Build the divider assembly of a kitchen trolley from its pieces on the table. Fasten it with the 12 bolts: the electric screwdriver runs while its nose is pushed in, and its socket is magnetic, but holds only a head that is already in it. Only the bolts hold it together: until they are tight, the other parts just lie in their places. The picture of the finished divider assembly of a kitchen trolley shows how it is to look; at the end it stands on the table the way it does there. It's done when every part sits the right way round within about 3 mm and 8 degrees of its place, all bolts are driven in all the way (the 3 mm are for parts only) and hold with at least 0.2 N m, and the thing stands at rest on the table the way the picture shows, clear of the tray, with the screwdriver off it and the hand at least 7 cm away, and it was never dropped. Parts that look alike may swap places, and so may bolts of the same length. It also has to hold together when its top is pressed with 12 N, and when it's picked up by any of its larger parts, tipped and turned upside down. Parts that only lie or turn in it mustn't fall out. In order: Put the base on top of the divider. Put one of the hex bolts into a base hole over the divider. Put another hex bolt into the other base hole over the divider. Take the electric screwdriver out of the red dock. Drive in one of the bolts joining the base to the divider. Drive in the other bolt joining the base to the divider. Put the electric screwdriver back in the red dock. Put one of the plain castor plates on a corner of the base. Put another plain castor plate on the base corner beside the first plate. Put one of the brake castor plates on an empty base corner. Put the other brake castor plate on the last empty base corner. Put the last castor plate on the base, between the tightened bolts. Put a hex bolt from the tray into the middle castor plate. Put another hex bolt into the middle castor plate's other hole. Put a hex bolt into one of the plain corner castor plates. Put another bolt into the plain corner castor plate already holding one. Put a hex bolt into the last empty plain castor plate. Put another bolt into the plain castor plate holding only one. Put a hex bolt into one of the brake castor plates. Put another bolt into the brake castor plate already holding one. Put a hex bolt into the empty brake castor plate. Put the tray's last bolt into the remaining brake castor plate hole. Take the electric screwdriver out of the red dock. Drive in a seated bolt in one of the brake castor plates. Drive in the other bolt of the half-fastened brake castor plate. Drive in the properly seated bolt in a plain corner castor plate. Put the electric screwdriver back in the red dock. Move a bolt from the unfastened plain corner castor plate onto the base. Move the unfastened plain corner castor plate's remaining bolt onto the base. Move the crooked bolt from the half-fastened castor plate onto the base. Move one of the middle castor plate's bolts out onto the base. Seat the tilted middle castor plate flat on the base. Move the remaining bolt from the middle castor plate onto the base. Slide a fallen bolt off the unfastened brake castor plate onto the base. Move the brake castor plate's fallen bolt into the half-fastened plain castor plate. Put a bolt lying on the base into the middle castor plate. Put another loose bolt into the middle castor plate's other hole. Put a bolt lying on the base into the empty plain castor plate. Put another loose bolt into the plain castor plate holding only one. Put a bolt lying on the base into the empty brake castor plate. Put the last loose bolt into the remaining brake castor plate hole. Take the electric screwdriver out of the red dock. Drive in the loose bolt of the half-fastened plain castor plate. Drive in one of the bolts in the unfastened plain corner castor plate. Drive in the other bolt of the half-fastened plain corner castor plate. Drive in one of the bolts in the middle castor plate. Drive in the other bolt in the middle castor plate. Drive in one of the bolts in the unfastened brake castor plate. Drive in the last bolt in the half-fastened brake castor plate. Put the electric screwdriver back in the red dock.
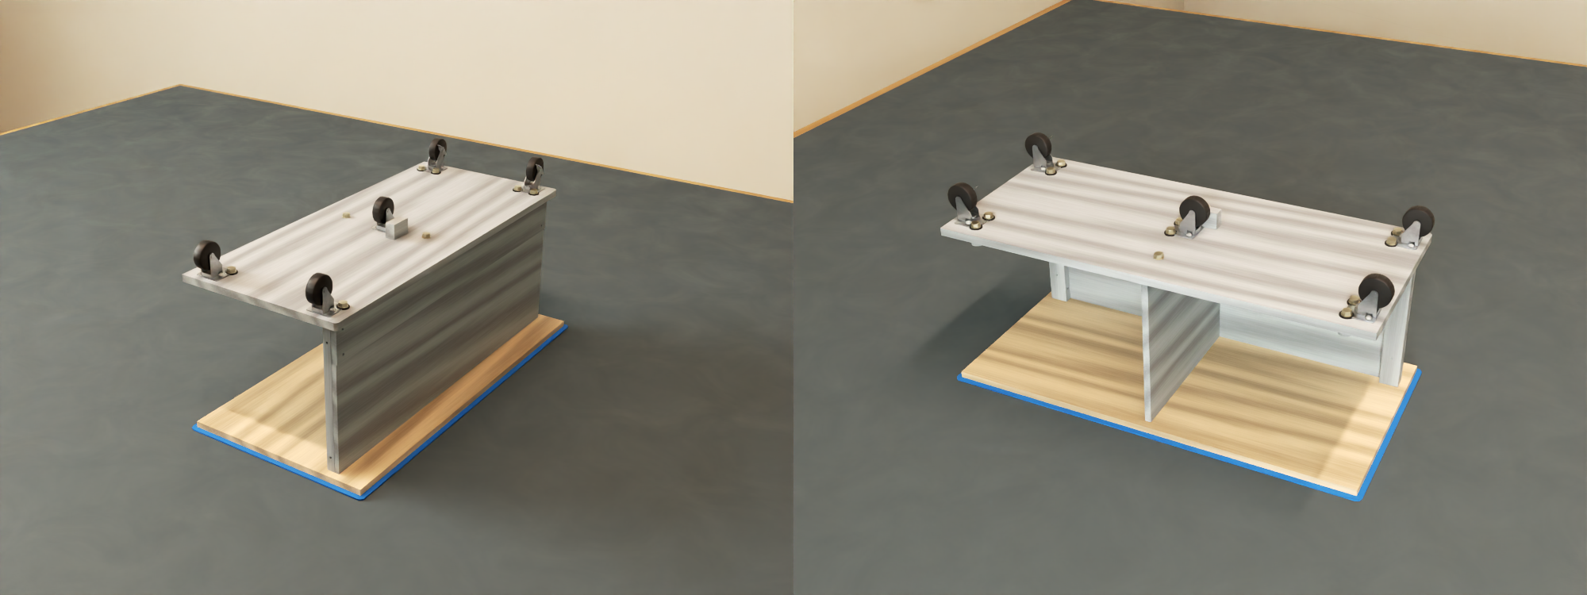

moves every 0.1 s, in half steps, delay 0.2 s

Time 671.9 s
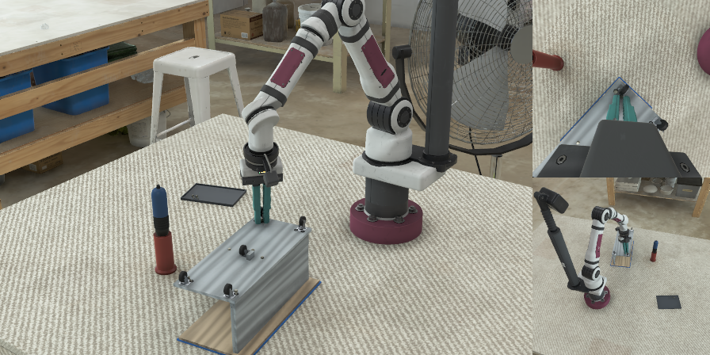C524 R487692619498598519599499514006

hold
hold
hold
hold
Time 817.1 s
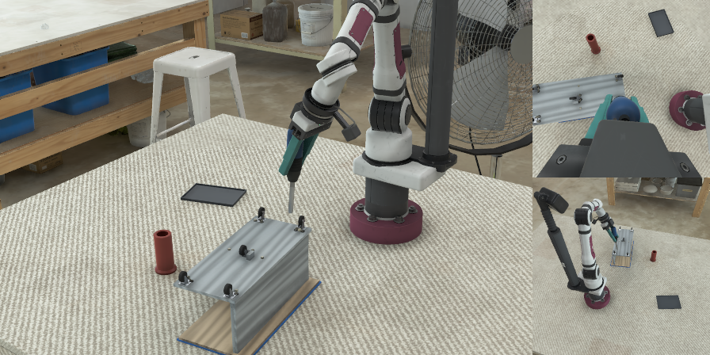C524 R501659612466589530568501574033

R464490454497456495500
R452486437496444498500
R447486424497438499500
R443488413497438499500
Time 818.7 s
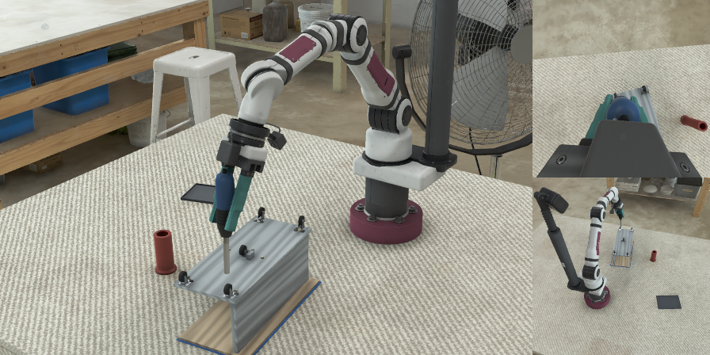C524 R470659551469591473434500575032

R500500500
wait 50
R502498499
R505498497
R510500494
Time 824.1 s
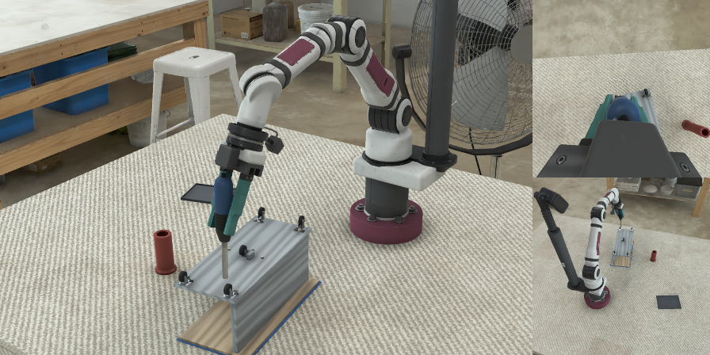C524 R469660551469591471432500574032

R512500493
R512498493
R510498494
R509498495
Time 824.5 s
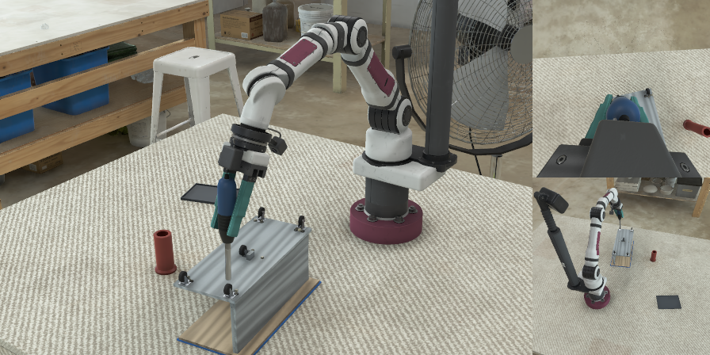C524 R471661550469591471432500574032

hold
hold
hold
hold
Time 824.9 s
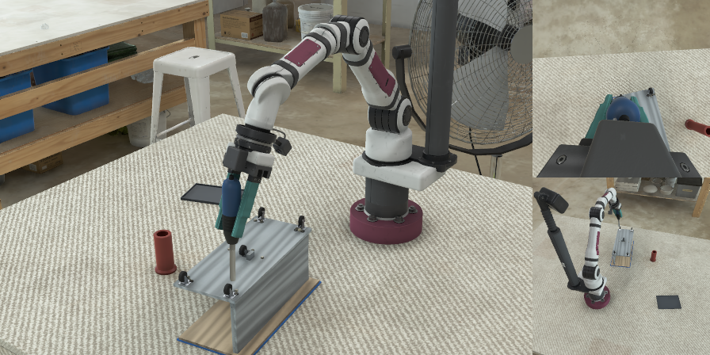C524 R473660549469591471432500574032

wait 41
R501500502
R501504506498500501500
R502504508
R505504509497500499500
R505504509496500500500
R503506510
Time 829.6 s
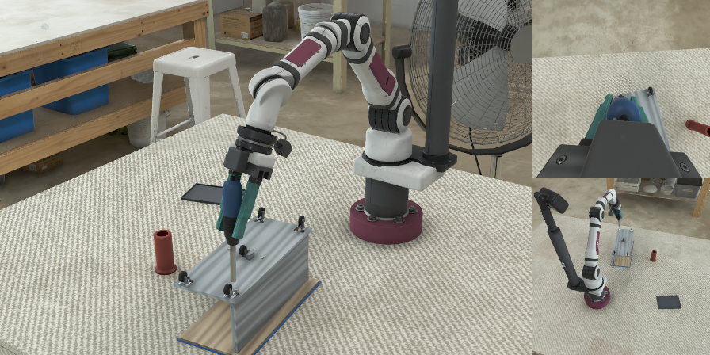C524 R473661550469590470432501574032

R501508506498500501500
R502508503498500501500
R502510503496500500500
R502510503
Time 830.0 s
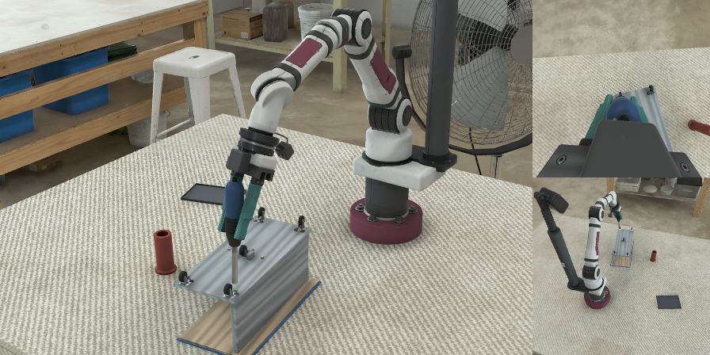C524 R474663551469589468432502574032

R499508503497500499500
R499508503498500501500
R501508502498500501500
R502504499
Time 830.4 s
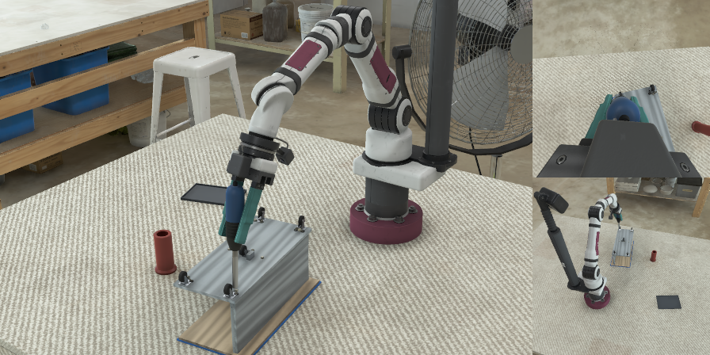C524 R474666552469589466432504573032

R500504500
R500504500
R500506500
hold
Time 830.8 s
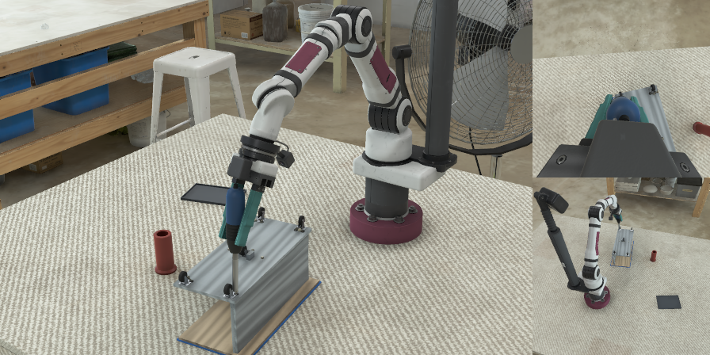C524 R474667552468588465432505573032

R500508500
hold
R499508498
hold
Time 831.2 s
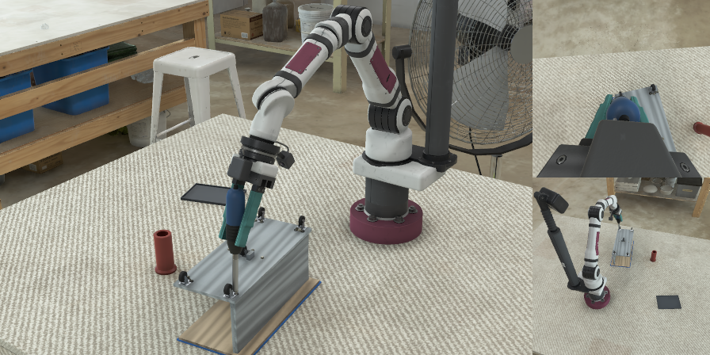C524 R474667552468588465432504573032

hold
hold
hold
R502508499
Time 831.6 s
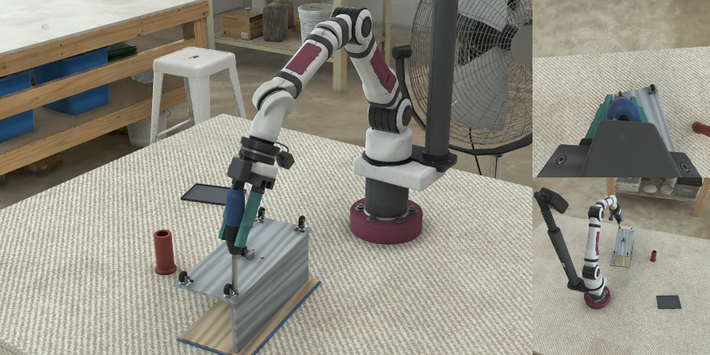C524 R474667552468588466432504573032

R500508496
R498506497502500499500
R498506497504500500500
R498508497507500500500
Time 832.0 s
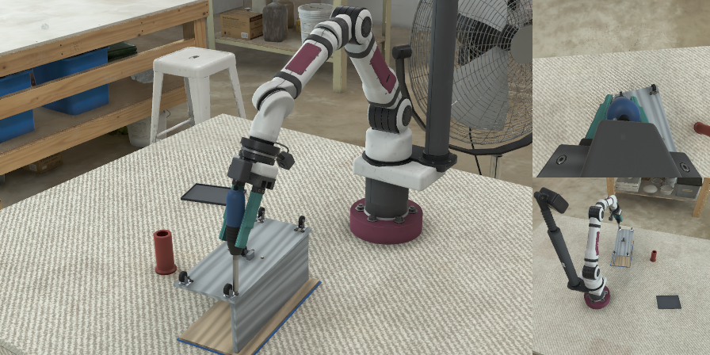C524 R474667551469588465432505573032

hold
R497508499504500500500
R497508499504500500500
R497508499505502501500
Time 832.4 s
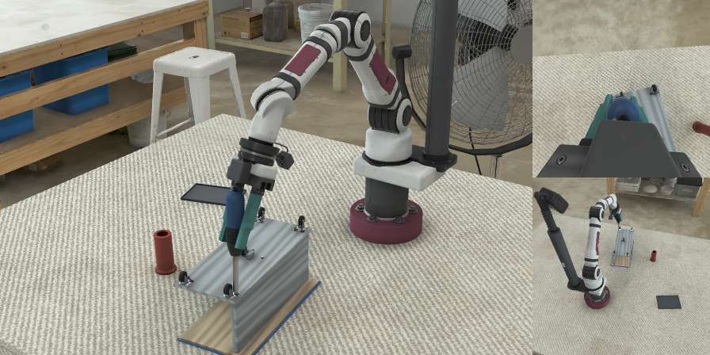C524 R474667550469589468432503573032

R497510499505500501500
R497510499504500500500
hold
hold
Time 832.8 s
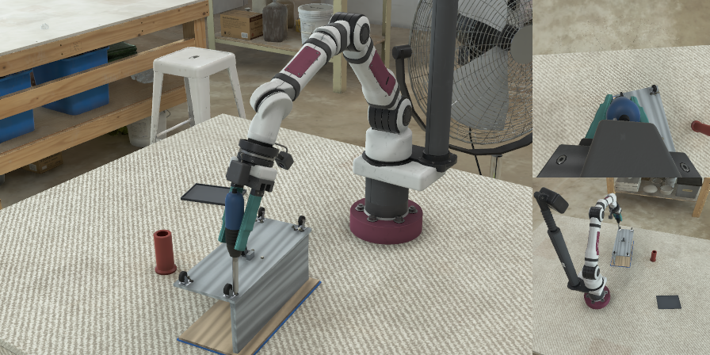C524 R474668550470590470432502573032

hold
hold
hold
R498510501503500501500
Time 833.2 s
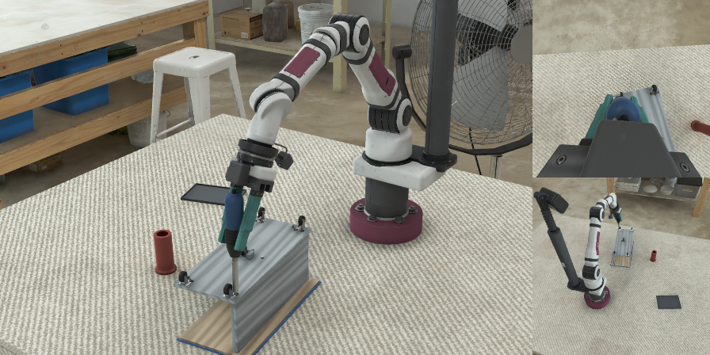C524 R474668550470590470432502574032

hold
hold
hold
R499510503
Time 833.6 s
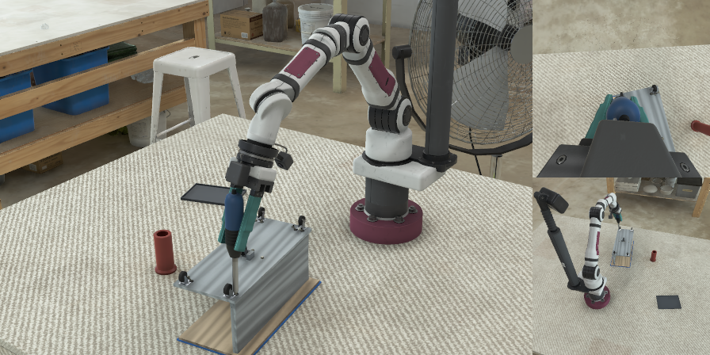C524 R474668550470591470432501573032

hold
hold
R498510501
hold
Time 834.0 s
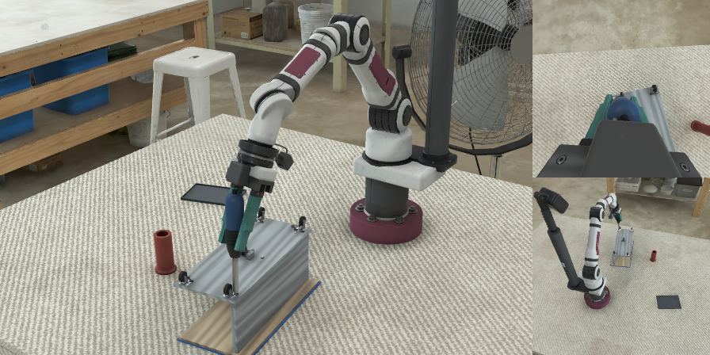C524 R474668550469590470432501573032

hold
R500512500
hold
hold
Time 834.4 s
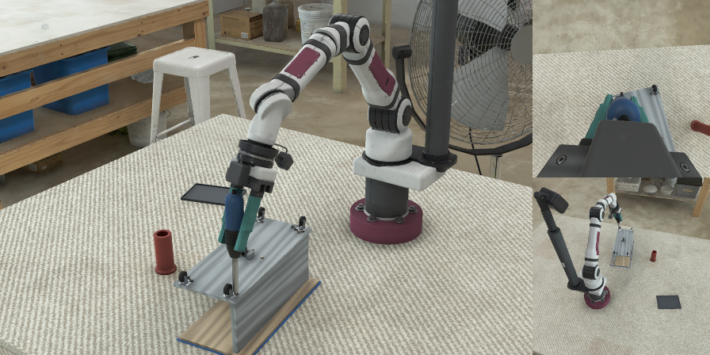C524 R474668550469591470432501573032

R498512501
hold
hold
hold
R498514501
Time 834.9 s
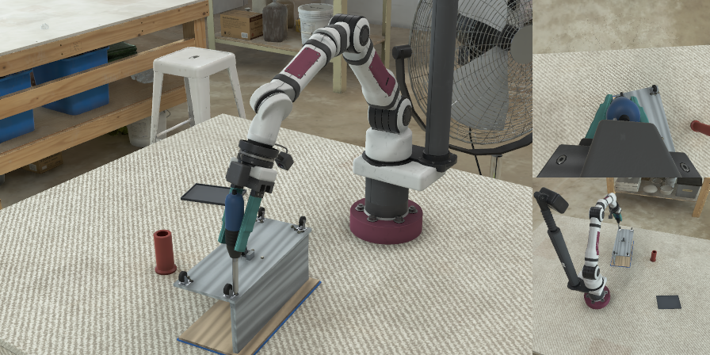C524 R474668550469591471432501573032

hold
hold
hold
hold
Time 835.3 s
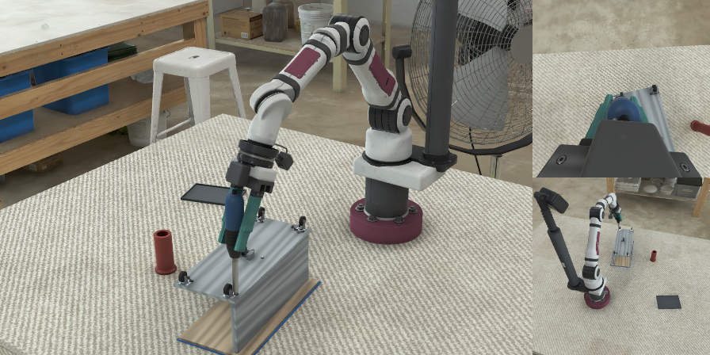C524 R474668550469591471432501573032

hold
hold
hold
hold
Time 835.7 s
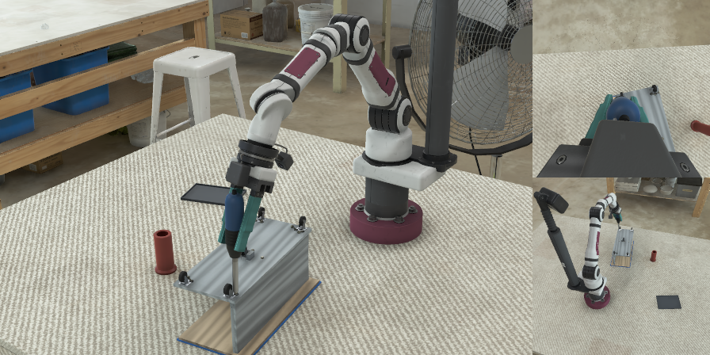C524 R474668550469591471432501573032

R498516501
hold
R500498500500500500500
R500498500502500499500
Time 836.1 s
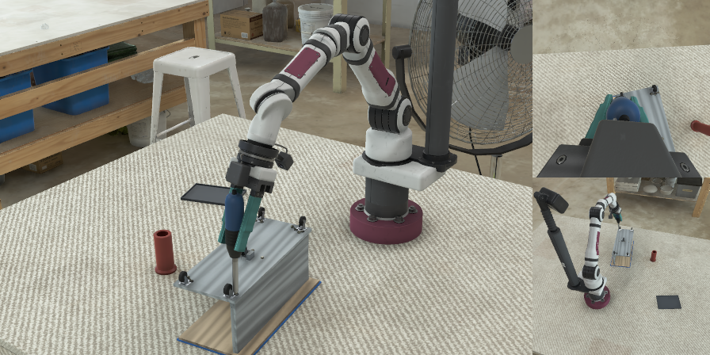C524 R474668550469591471432501573032

hold
R498506501
hold
hold
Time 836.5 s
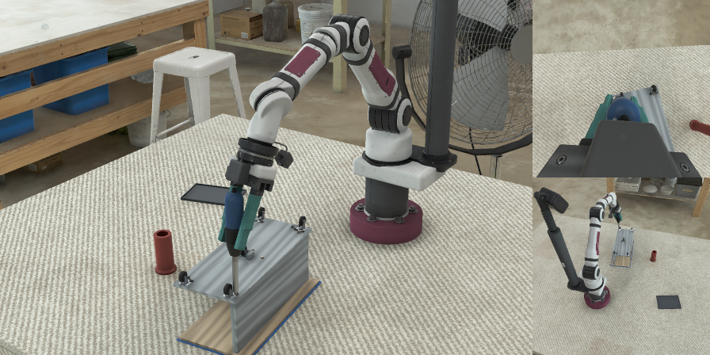C524 R474667550470591471432501573032

hold
hold
hold
hold
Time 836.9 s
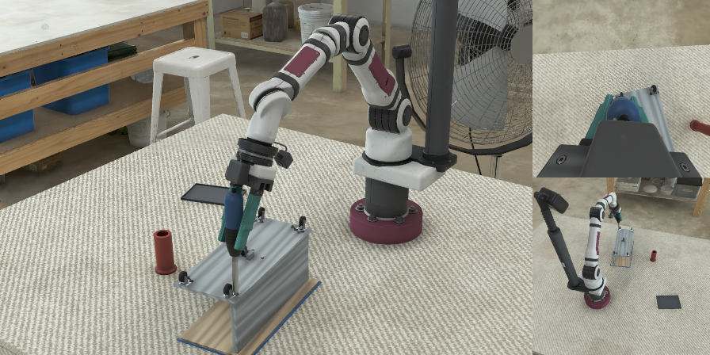C524 R473667550470591471432501573032

hold
hold
hold
R500504500503500501500
R499502498
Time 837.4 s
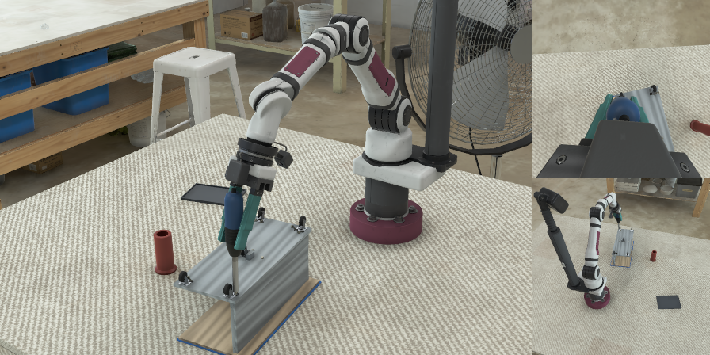C524 R473667550470591471432501573032

R499502498
R499500498
R500498496
hold
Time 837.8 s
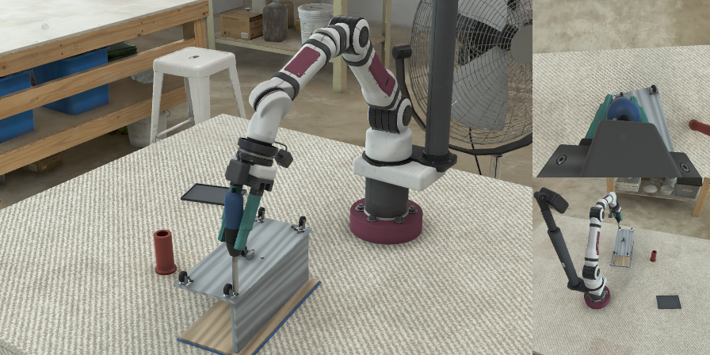C524 R474667549470591472432500573032

R499494498
R501492502
R501490502
R499490503
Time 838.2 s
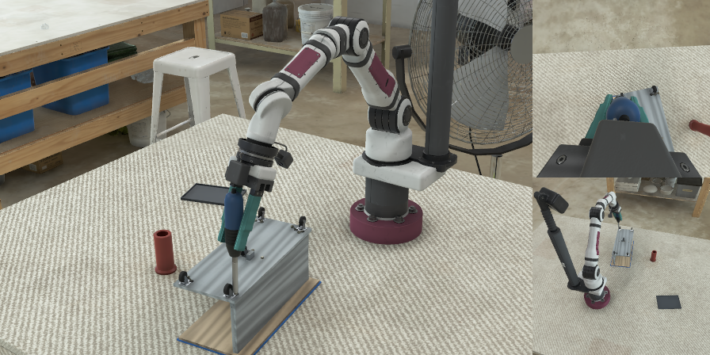C524 R473667549470591472432500573032

R498488501
R500488500
R500488500
R500486500
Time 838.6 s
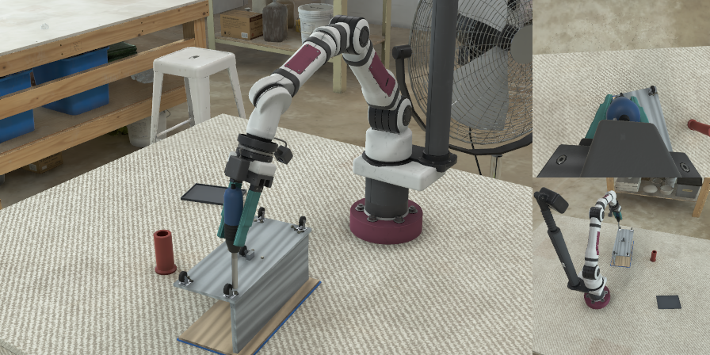C524 R473665549470591472432500573032

R500484500
R500484500
R500490500
hold
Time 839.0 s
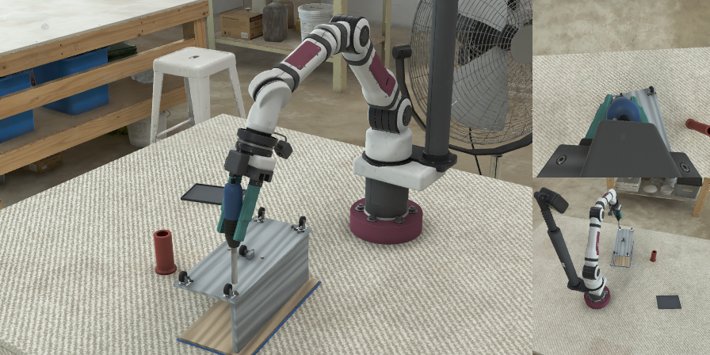C524 R473662549470591472432500573032

R500498500
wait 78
R497498502
R491498505502500499500
R488498507502500496500
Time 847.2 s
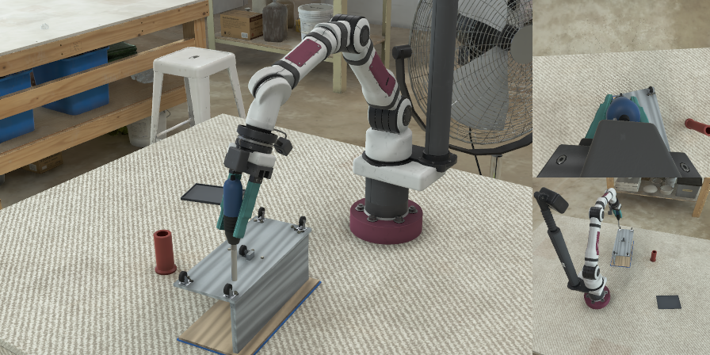C524 R473661549470591472432500573032

R488500507504500495500
R489500504
R490498503502500499500
R495498503
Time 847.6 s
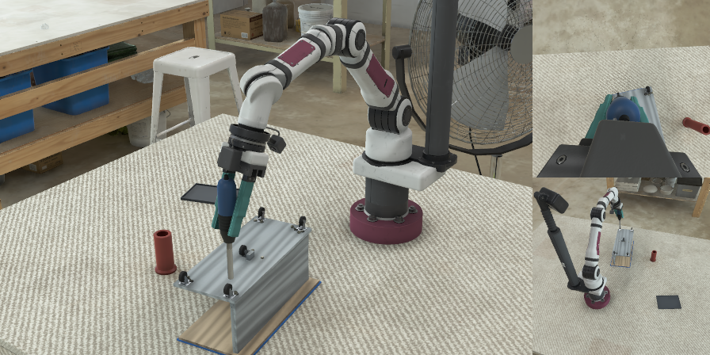C524 R471661550472592474432500573032

hold
hold
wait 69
R501502502
R499508503
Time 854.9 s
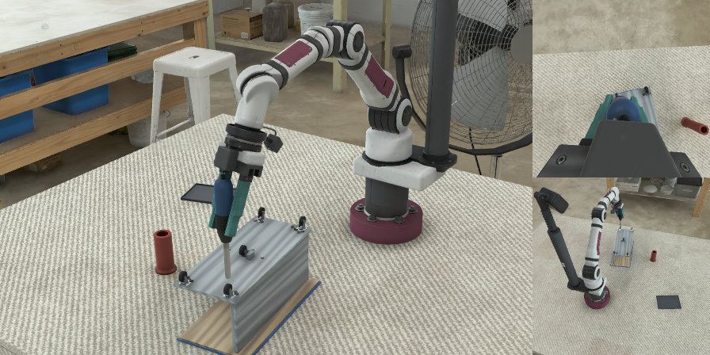C524 R470661551472593474432500573032

R499510503
R501510502
R501508502
R500508500
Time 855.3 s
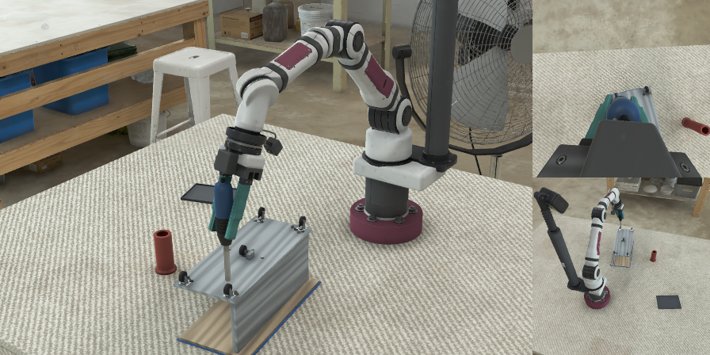C524 R470663551472593474432500573032

R500510500
R500510500
R500508500
R500508500
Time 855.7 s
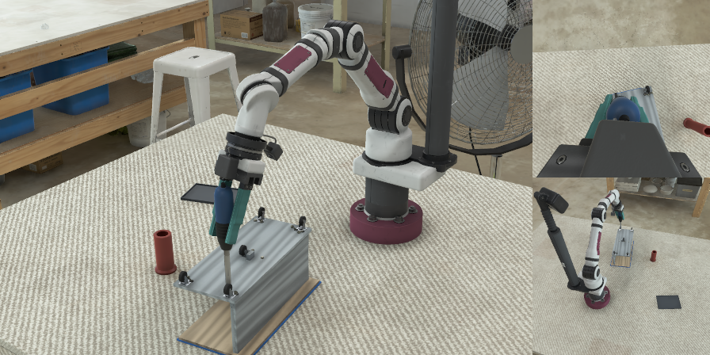C524 R470665551472593474432500573032

R501506502
R499504503
R500504500
R500506500
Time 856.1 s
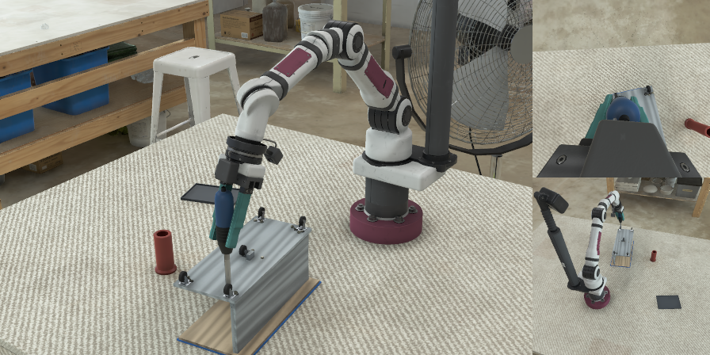C524 R470667551472592474432500573032

R502506499
R502508499
hold
hold
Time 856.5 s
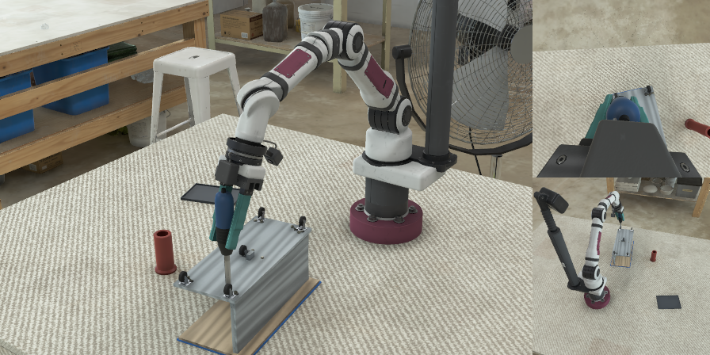C524 R470667551472593474432500573032

R500504500
hold
hold
R500506500
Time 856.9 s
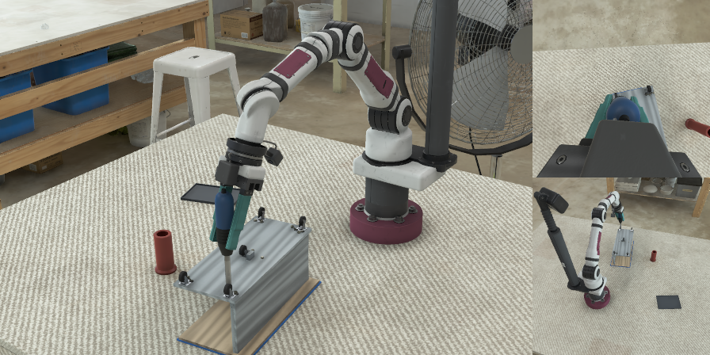C524 R470668551472593474432500573032

hold
R500506500
hold
R499508498
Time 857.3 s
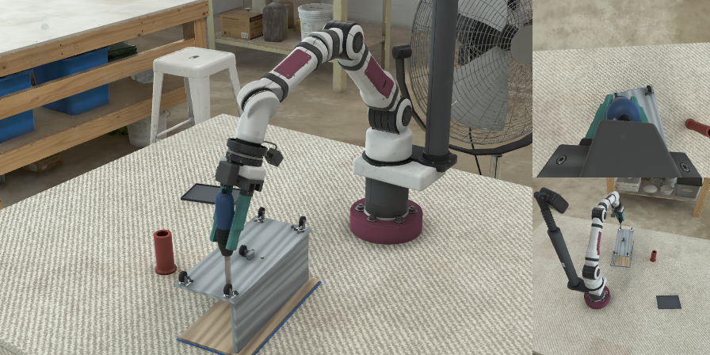C524 R470668551472593474432500573032

hold
hold
R500508500
hold
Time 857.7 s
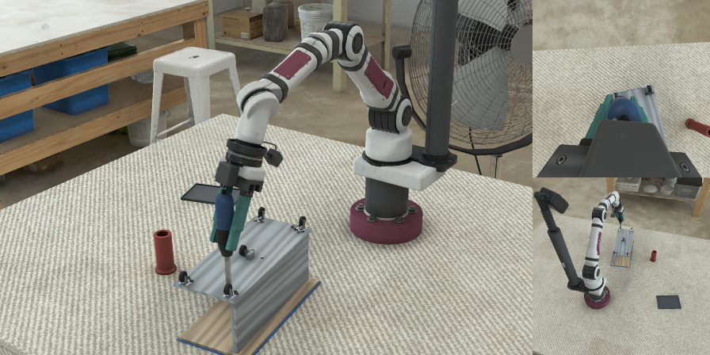C524 R470668551472593475432500573032

hold
hold
hold
hold
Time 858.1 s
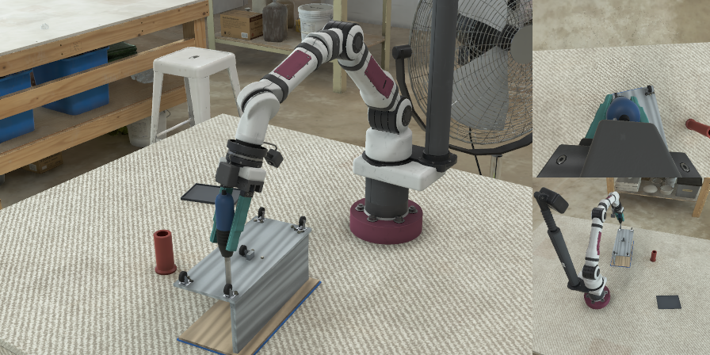C524 R470668551472593474432500573032

hold
hold
hold
hold
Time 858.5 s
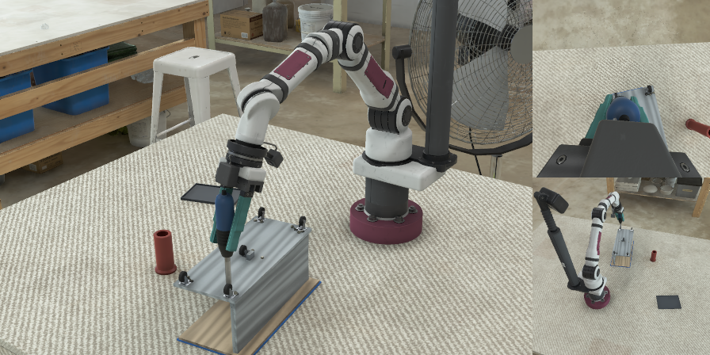C524 R470668551472593474432500573032

hold
R500508500
hold
hold
